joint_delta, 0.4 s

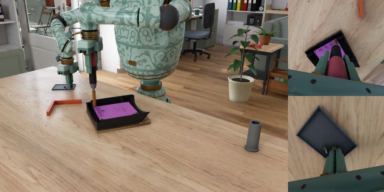R joints 74 51 -95 114 -142 89 119, 405 -221 776, 0 0 -100, -98 -21 0, 4. L joints 98 31 -88 91 -127 111 -46, 533 142 963, 1 -1 -100, -94 -34 0, 34. Torso joints 291. Base. Camera 1223 1035 1284, -69 -62 -37, -66 75 0

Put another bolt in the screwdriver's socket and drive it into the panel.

R500499500499500500500496 L492498499497498493502490
